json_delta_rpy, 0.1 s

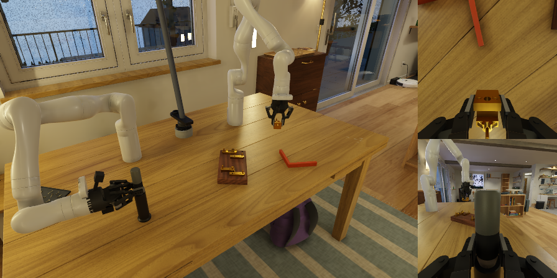R 476 -444 138, 17 99 0, 99 -17 1, 31. L 394 326 133, 0 1 -100, -67 -74 -1, 35. Camera 1185 -617 687, -73 49 -48, 57 82 -3

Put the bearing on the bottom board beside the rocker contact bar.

{"right": {"grip": 0.24}, "left": {"position": {"x": -3.1, "y": -22.1, "z": 1.5}, "rotation": {"roll": 0.3, "pitch": 0.0, "yaw": -5.5}, "grip": 0.30}}
